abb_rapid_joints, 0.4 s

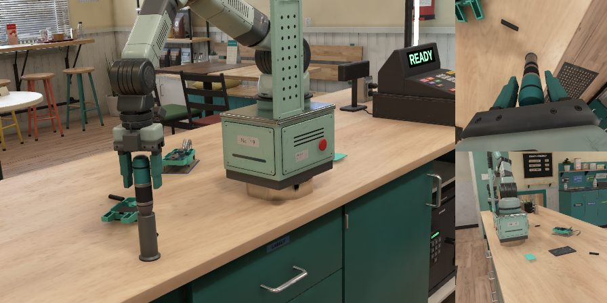R joints -79 51 26 86 -27 49 -5, -58 522 175, 0 0 -100, -87 -50 0, 56. Camera -1038 1251 552, 68 -69 -26, -72 -69 -5
MoveAbsJ [-79.4,51.1,26.2,85.8,-27.2,49.4,-4.7], vmax, fine, tool0;
g_MoveTo 55.6;

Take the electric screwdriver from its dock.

g_MoveTo 15.6;
